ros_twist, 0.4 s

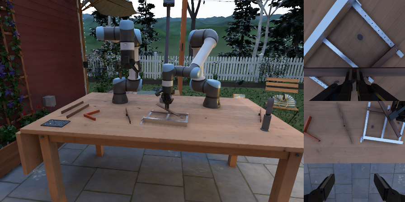R 607 -193 324, 0 1 -100, 0 100 1, 85. L 380 29 88, -1 1 -100, -81 -58 0, 7. Camera 1563 51 470, -95 -11 -28, -11 99 1

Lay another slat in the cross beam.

right_twist: {linear: {x: 0.000, y: 0.000, z: 0.000}, angular: {x: 0.00, y: 0.00, z: 0.00}}
right_gripper: {position: 0.085}
left_twist: {linear: {x: 0.129, y: 0.001, z: -0.007}, angular: {x: 0.00, y: 0.00, z: 1.28}}
left_gripper: {position: 0.000}
